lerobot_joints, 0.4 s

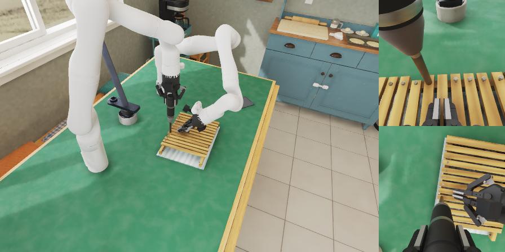R joints 29 16 -32 102 10 65 39, 282 -24 248, 0 -1 -100, 97 23 0, 36. L joints 11 65 -39 78 1 77 137, 334 -2 71, -70 -12 -70, -8 99 -10, 4. Camera 678 -801 889, -26 69 -67, 92 40 5
{"right_j1.pos": 28.7, "right_j2.pos": 16.3, "right_j3.pos": -32.2, "right_j4.pos": 101.9, "right_j5.pos": 9.8, "right_j6.pos": 64.8, "right_j7.pos": 39.2, "right_grip.pos": 42, "left_j1.pos": 11.2, "left_j2.pos": 64.5, "left_j3.pos": -39.0, "left_j4.pos": 77.7, "left_j5.pos": 0.8, "left_j6.pos": 76.8, "left_j7.pos": 136.7, "left_grip.pos": 4}

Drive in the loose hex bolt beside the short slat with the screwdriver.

{"right_j1.pos": 28.8, "right_j2.pos": 15.7, "right_j3.pos": -32.4, "right_j4.pos": 99.3, "right_j5.pos": 9.3, "right_j6.pos": 67.7, "right_j7.pos": 39.5, "right_grip.pos": 30, "left_j1.pos": 11.2, "left_j2.pos": 64.9, "left_j3.pos": -38.8, "left_j4.pos": 78.1, "left_j5.pos": 1.0, "left_j6.pos": 75.9, "left_j7.pos": 136.9, "left_grip.pos": 8}
